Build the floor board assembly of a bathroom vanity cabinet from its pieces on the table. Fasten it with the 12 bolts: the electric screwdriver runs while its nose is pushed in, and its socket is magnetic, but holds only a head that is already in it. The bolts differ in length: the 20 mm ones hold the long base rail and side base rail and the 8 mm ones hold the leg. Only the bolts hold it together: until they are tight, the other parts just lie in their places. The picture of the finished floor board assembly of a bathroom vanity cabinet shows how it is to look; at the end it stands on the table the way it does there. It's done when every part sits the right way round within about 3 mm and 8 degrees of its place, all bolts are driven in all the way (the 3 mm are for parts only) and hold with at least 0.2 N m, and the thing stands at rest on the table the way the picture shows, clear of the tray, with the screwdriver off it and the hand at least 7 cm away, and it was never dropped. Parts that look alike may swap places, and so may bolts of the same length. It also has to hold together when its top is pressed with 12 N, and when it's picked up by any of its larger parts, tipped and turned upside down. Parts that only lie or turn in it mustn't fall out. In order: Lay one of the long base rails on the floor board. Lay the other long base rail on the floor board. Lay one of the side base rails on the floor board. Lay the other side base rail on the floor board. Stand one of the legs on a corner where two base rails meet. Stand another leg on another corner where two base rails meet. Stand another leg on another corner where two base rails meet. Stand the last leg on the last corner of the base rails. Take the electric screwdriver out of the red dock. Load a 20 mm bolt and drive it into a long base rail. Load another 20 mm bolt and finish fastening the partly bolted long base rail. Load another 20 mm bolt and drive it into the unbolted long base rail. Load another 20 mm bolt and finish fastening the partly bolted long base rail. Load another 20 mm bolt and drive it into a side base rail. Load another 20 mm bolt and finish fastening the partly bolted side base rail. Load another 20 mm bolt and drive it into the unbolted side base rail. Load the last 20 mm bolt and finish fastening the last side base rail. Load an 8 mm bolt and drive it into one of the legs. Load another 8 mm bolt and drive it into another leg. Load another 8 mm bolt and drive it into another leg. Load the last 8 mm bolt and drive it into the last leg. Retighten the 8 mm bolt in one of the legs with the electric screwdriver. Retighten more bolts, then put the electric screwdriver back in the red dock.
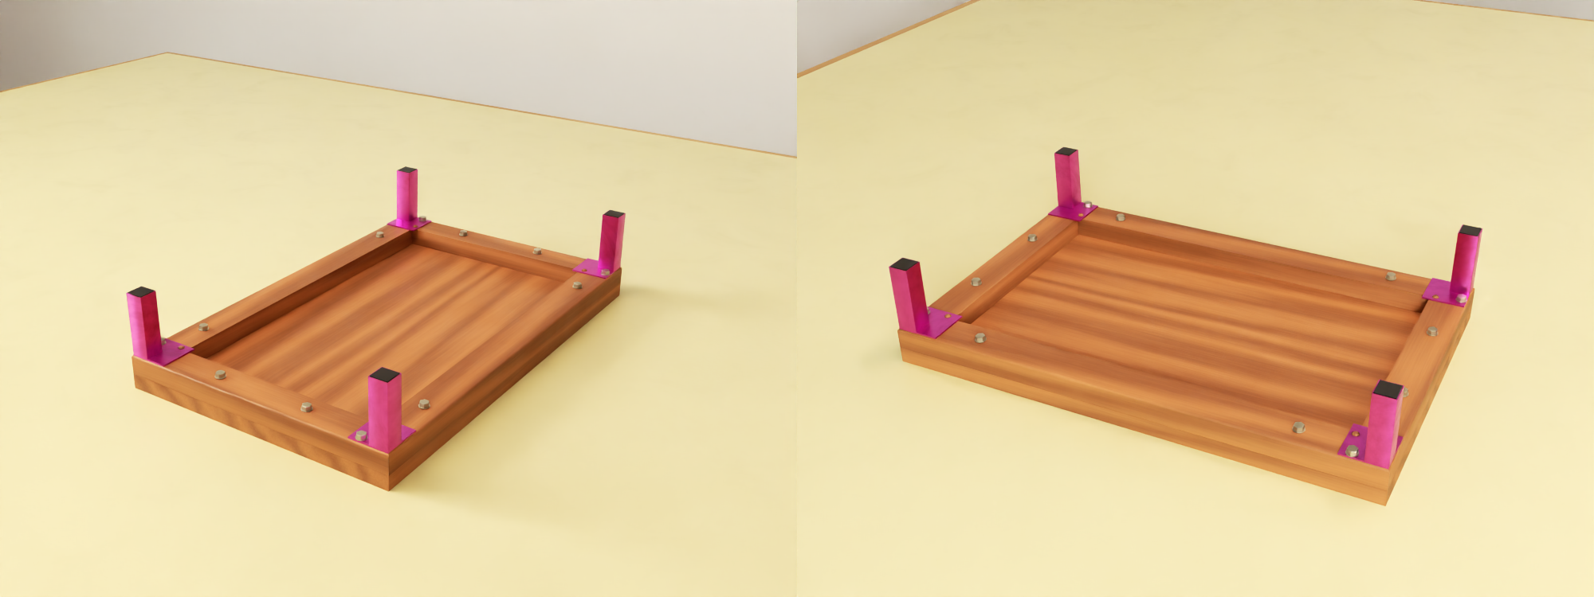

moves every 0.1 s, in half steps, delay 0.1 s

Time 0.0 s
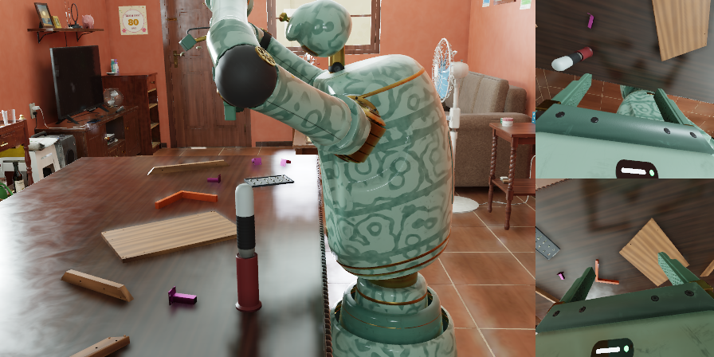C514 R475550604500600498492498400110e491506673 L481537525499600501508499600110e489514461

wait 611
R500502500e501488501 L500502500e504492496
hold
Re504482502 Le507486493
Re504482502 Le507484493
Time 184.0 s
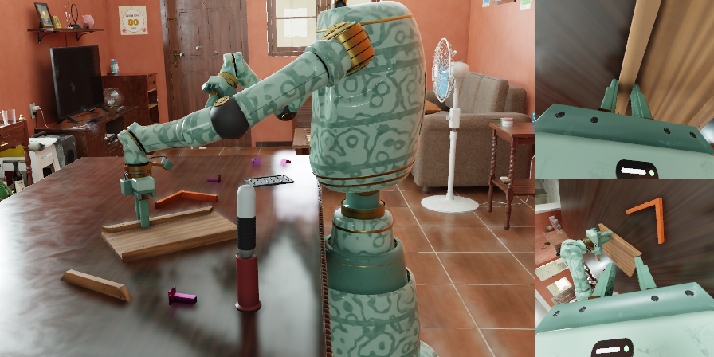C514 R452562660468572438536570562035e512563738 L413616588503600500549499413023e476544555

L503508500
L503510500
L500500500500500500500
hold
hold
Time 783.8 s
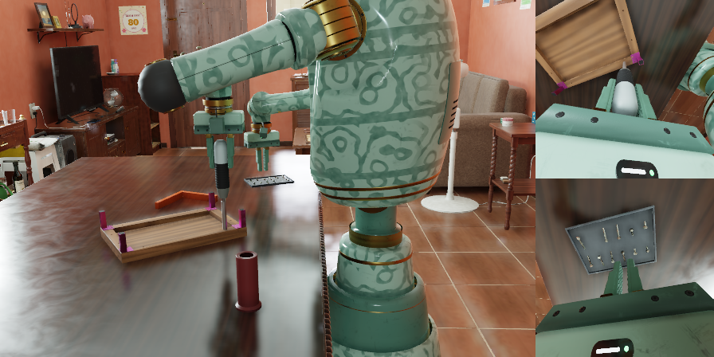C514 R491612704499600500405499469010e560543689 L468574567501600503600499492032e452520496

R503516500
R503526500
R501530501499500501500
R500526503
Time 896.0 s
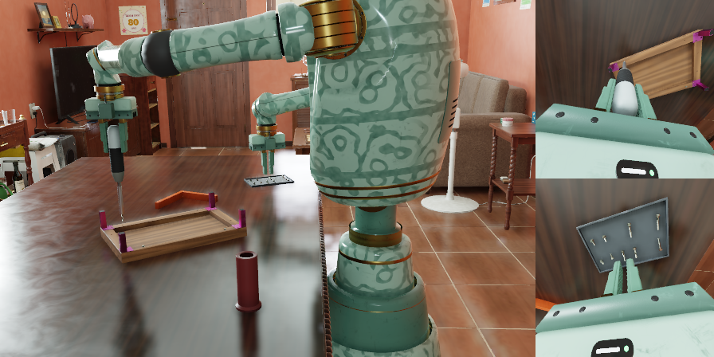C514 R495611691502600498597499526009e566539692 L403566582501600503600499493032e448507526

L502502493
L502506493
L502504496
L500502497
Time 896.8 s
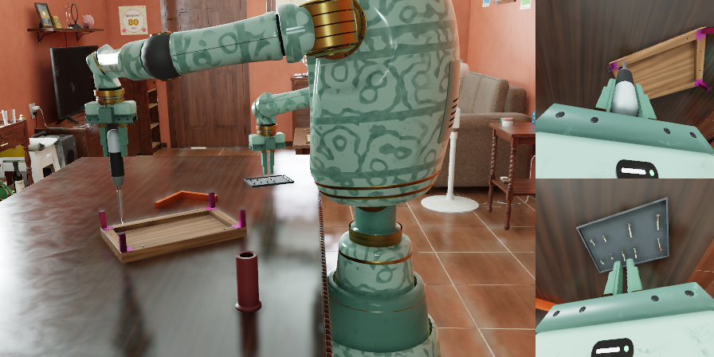C514 R495611691502600498597499526009e566539692 L402569581501600503600499493032e448508524

hold
hold
hold
hold
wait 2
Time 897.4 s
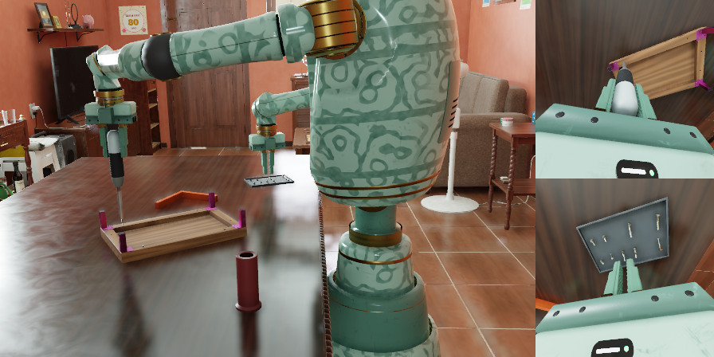C514 R495611691502600498597499526009e566539692 L402569581501600503600499493032e448509525

hold
hold
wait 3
L501500499
L501506499
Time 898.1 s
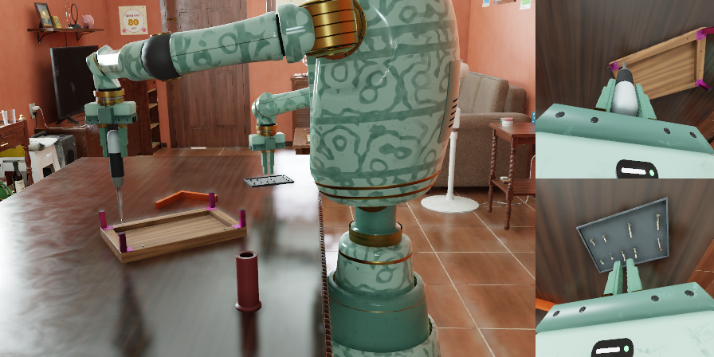C514 R495611691502600498597499526009e566539692 L402569581501600503600499493032e448509525

L501510501
L501510501
L503510500
L501510499
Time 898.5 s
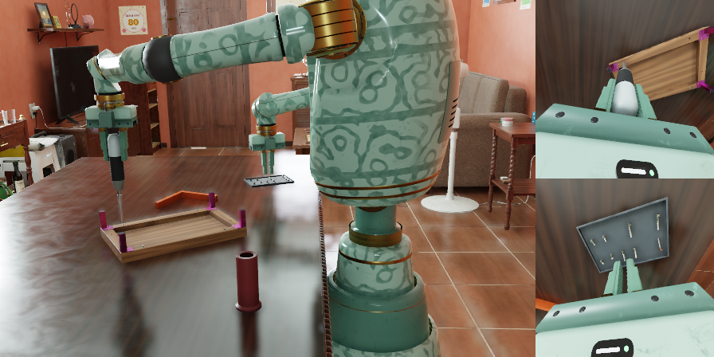C514 R495611691502600498597499526009e566539692 L402571581501600503600499493032e448510525

L501512499
L500510500
hold
L500508500
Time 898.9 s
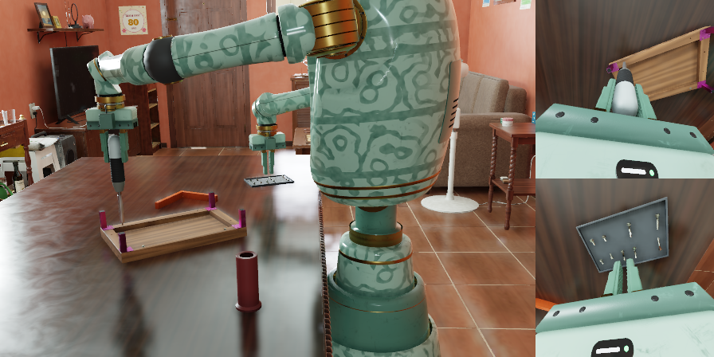C514 R495611691502600498597499526009e566539692 L403572581501600503600499493032e449510526

hold
hold
hold
L500508500e500524494
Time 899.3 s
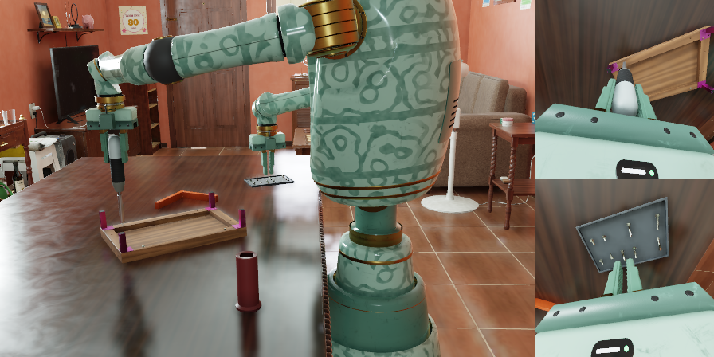C514 R495611691502600498597499526009e566539692 L403572581501600503600499493032e449510526

L500510500
hold
hold
hold
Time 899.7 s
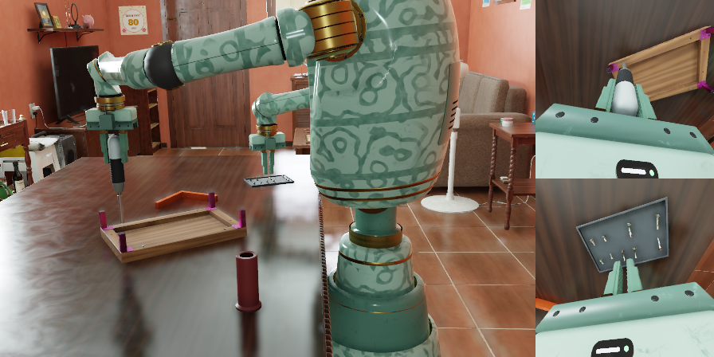C514 R495611691502600498597499526009e566539692 L402572581501600503600499493032e449513526

hold
L500510500
hold
L501510499
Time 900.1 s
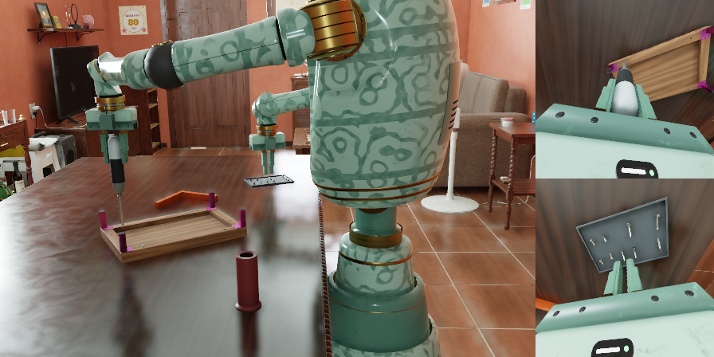C514 R495611691502600498597499526009e566539692 L403573581501600503600499493032e449513526

hold
L500512500
hold
hold
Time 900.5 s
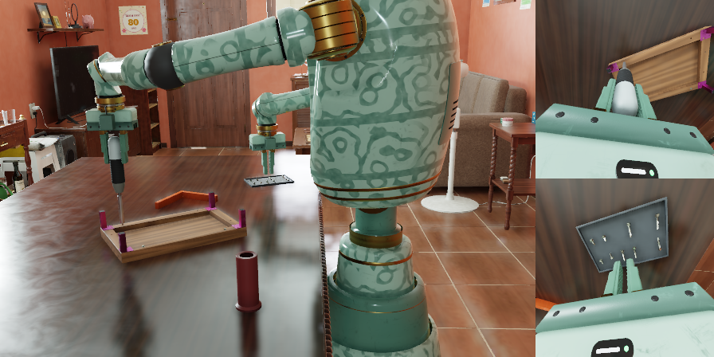C514 R495611691502600498597499526009e566539692 L403573581501600503600499493032e449513526

hold
hold
hold
hold
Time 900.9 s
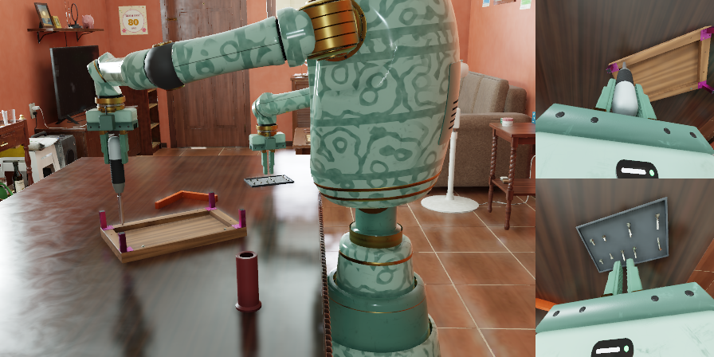C514 R495611691502600498597499526009e566539692 L403573581501600503600499492032e449513526

hold
hold
hold
hold
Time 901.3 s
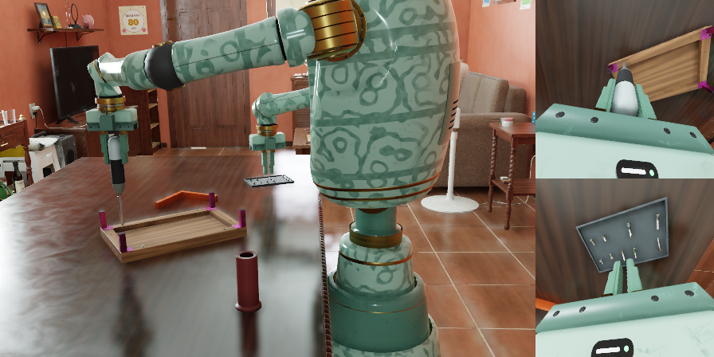C514 R495611691502600498597499526009e566539692 L403573581501600503600499492032e449513526

L500512500
hold
hold
hold
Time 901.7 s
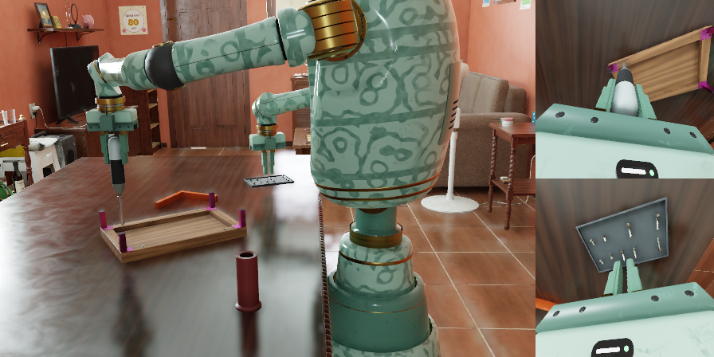C514 R495611691502600498597499526009e566539692 L403573581501600503600499492032e449513526

hold
hold
hold
hold
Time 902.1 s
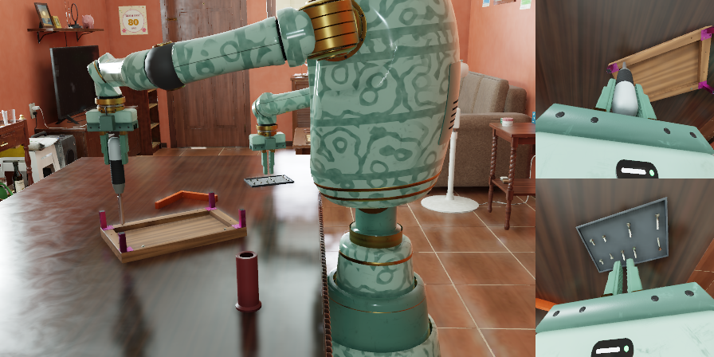C514 R495611691502600498597499526009e566539692 L403573581501600503600499492032e449513526

hold
hold
hold
L501510499
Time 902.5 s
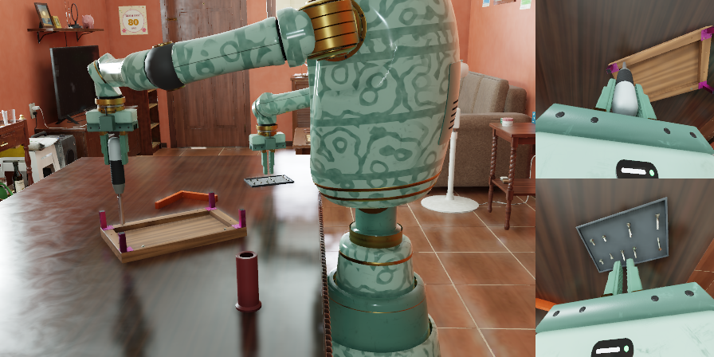C514 R495611691502600498597499526009e566539692 L403573581501600503600499492032e449513526

L501512499
hold
hold
L500510500
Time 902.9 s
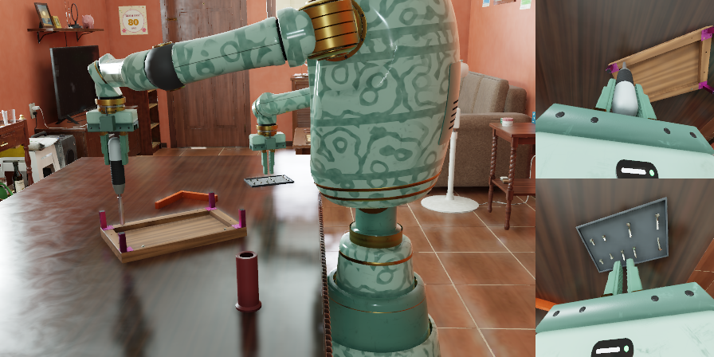C514 R495611691502600498597499526009e566539692 L403574581501600503600499493032e449514526

hold
L500510500
hold
hold
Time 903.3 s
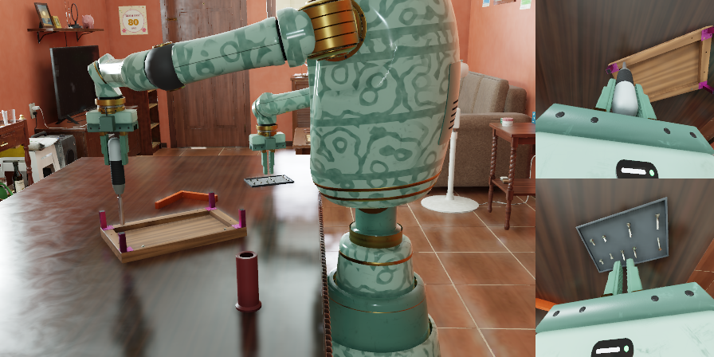C514 R495611691502600498597499526009e566539692 L403574581501600503600499492032e449514526

L500510500
hold
hold
L500512500
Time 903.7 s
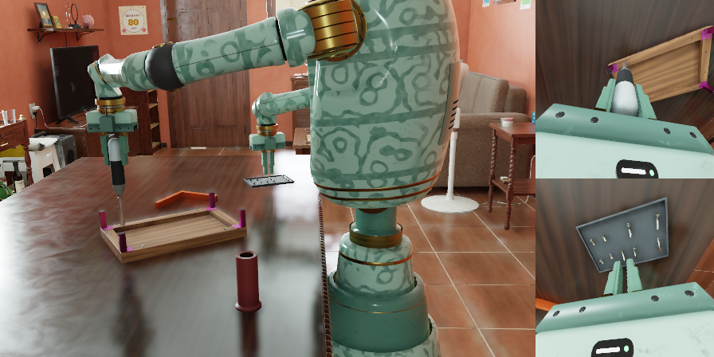C514 R495611691502600498597499526009e566539692 L403574581501600503600499492032e449514526

hold
hold
hold
hold
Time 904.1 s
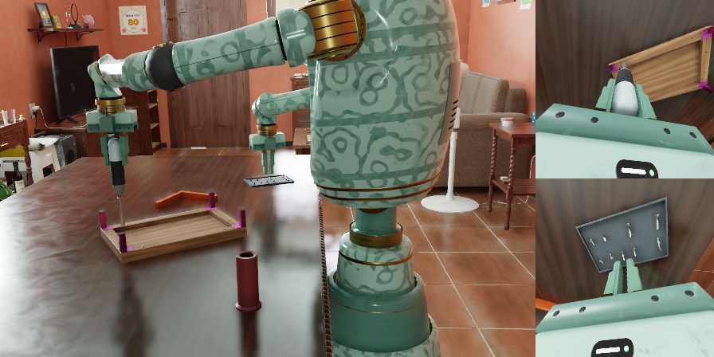C514 R495611691502600498597499526009e566539692 L403574581501600503600499492032e449514526

hold
L501510499
hold
hold
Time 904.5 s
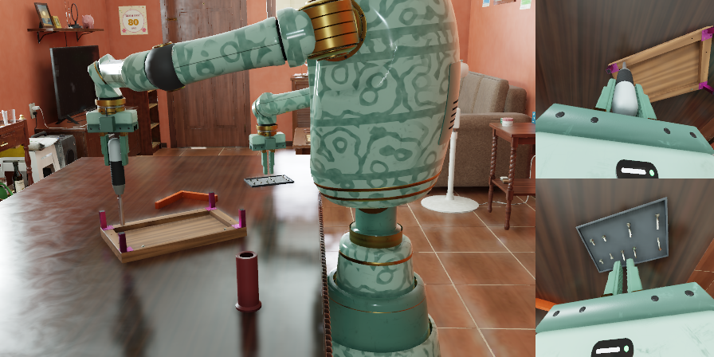C514 R495611691502600498597499526009e566539692 L403574581501600503600499493032e449514526

hold
hold
hold
hold
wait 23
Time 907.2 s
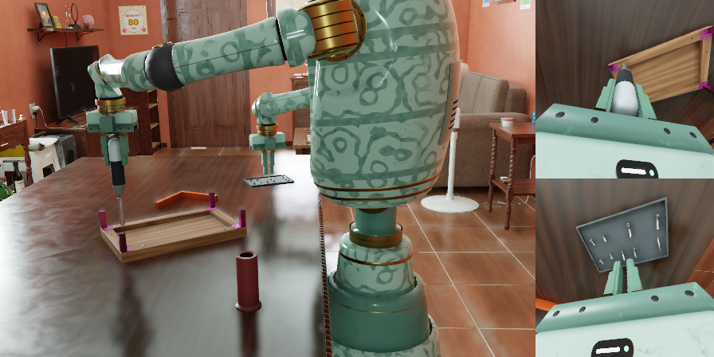C514 R495611691502600498597499526009e566539692 L403574581501600503600499492032e449514526

hold
hold
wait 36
R500508500
R499516501
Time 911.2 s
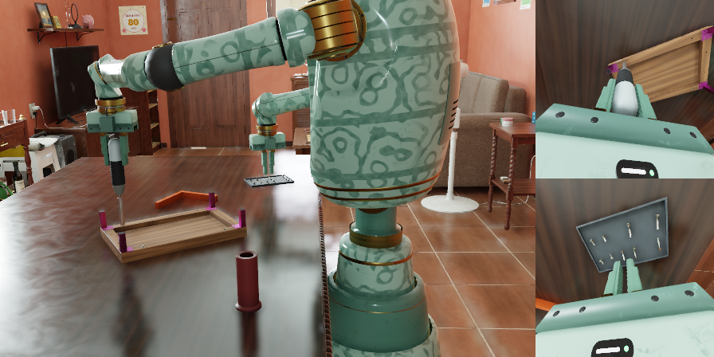C514 R495611691502600498597499526009e566539692 L403574581501600503600499492032e449514526

R497524500
R499530499
R499528499500502500500
R499522499
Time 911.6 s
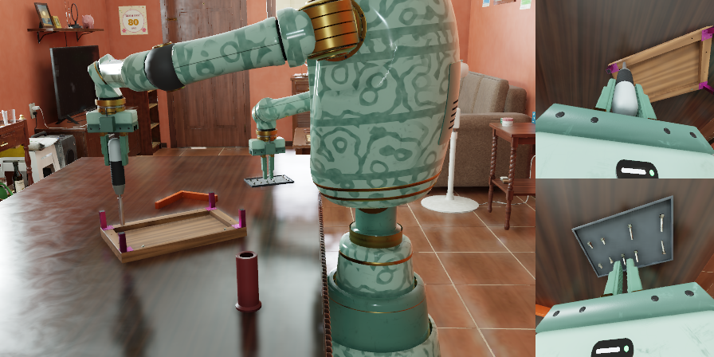C514 R494616691502600498597499526009e565541690 L403574581501600503600499492032e449514526

R499514499
R500506500
hold
R500502500500500500491
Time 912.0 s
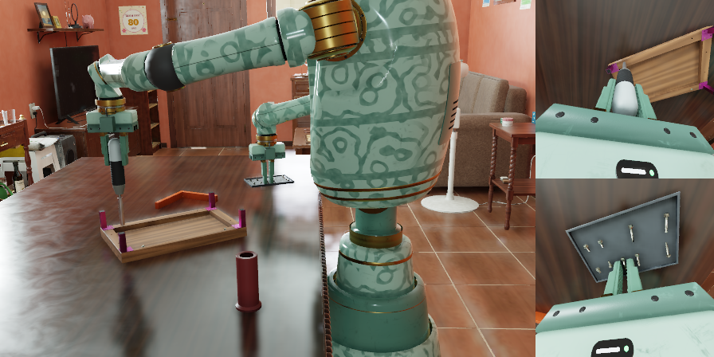C514 R494619691502600498597499525009e564543689 L403574581501600503600499492032e449514526

L500512500
hold
hold
hold
hold
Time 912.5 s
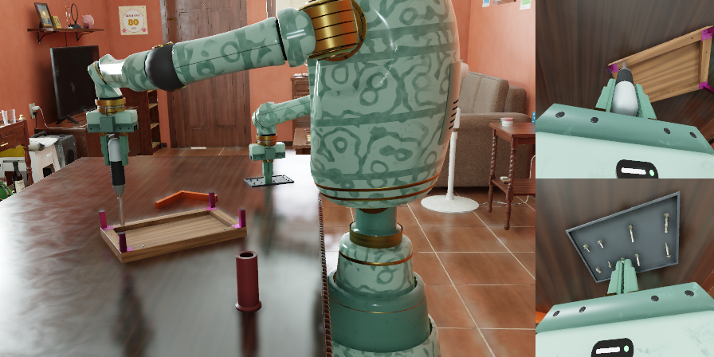C514 R494619691502600498597499525002e564543689 L403574581501600503600499492032e449514526

hold
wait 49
R499494499
R499482499
R495464494501496501500
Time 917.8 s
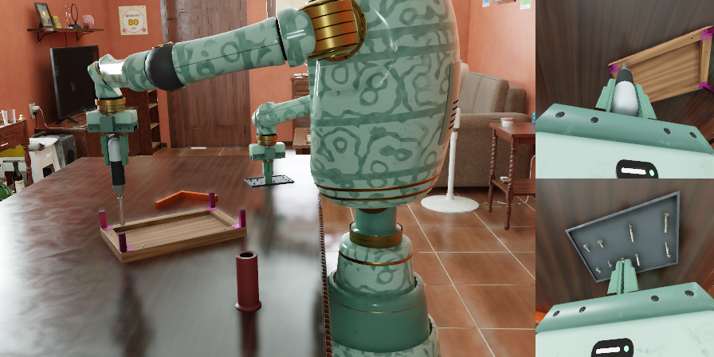C514 R494619690502600498597499525002e564543689 L403574581501600503600499492032e449514526

R489450483503492503500
R481442461507484507500
R470438441508478512500
R463440430509474513500
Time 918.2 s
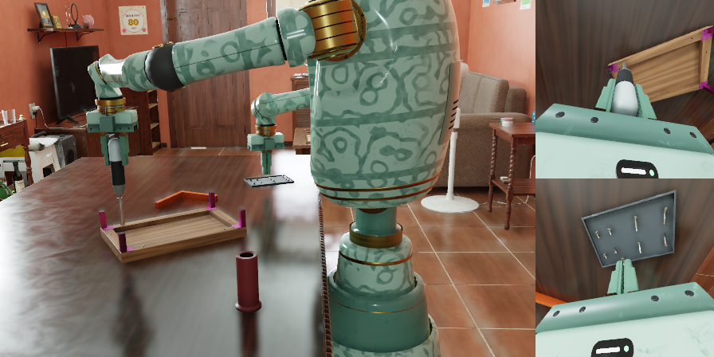C514 R492609686498600501595501532002e565539692 L403574581501600503600499492032e449514526

R459442429509472513500e479508492
R459450426509470516500
R461460425509470516500
R458474419511468517500
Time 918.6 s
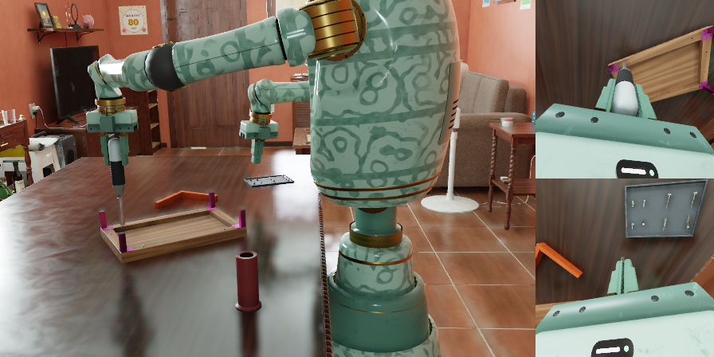C514 R484596671487599507586508551002e561540691 L403574581501600503600499492032e449514526

R454488414512466519500
R452494409513466518500
R452496406513466520500
R452498403513464520500
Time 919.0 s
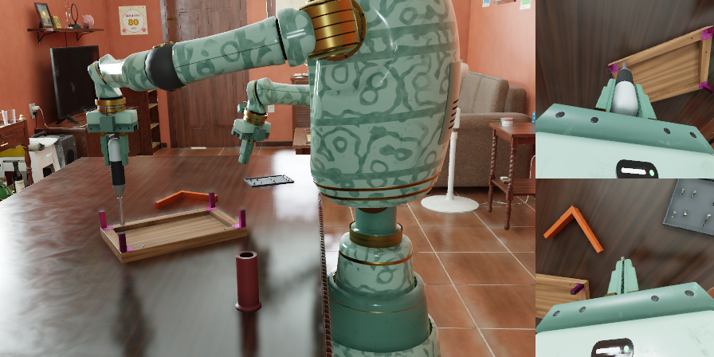C514 R475593652472595511569512572002e553546685 L403574581501600503600499492032e449514526

R450500404512464519500
R450498404513464520500
R452498406513464520500
R453504407512464519500
